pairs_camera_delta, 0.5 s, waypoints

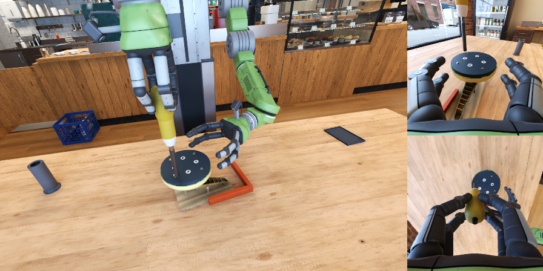R -74 -58 344, 8 84 54, -2 -54 84, 8, tips 19 -12 145, 18 12 144, -18 11 144, -18 -12 144. L 5 35 515, -77 46 -43, -61 -38 69, 110, tips 19 63 147, 18 -63 147, -18 -62 147, -18 62 147. Base. Camera 437, -7 -84 -53

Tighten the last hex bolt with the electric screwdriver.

R: position x=-7 y=-1 z=+8 rotation rx=+0.5 ry=+0.0 rz=-0.1 grip=-8 thumb thumb_x=-2 thumb_y=+13 thumb_z=-6 index index_x=+8 index_y=-20 index_z=-10 middle middle_x=+8 middle_y=-19 middle_z=-10 ring ring_x=+8 ring_y=+21 ring_z=-11 | L: position x=+0 y=+0 z=+0 rotation rx=+0.0 ry=+0.0 rz=-0.1 grip=-1 thumb thumb_x=+0 thumb_y=+0 thumb_z=+0 index index_x=+0 index_y=-1 index_z=+0 middle middle_x=+0 middle_y=+0 middle_z=+0 ring ring_x=+0 ring_y=+0 ring_z=+0 | base forward=+0 left=+0 turn_left=+0.0
